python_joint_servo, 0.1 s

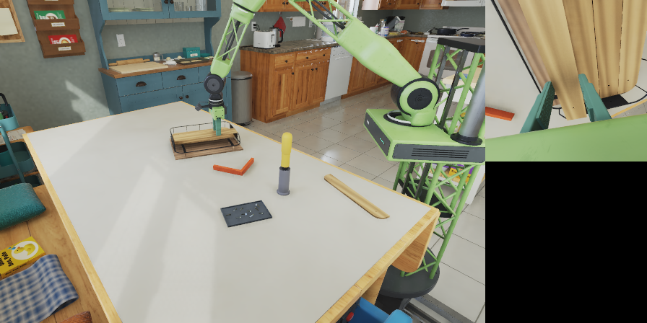R joints 5 50 106 -8 23 -22, 850 -88 76, 2 -7 -100, 42 -90 7, 44. Torso joints 688. Base. Camera 574 1183 600, 11 -88 -47, -99 -12 -1
arm.servo_j([0.093, 0.870, 1.847, -0.146, 0.403, -0.385])
arm.gripper.move(0.044)
torso.move(0.688)
base.move(0.000, 0.000, 0.000)

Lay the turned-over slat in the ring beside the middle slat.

arm.servo_j([0.093, 0.890, 1.848, -0.156, 0.382, -0.375])
arm.gripper.move(0.034)
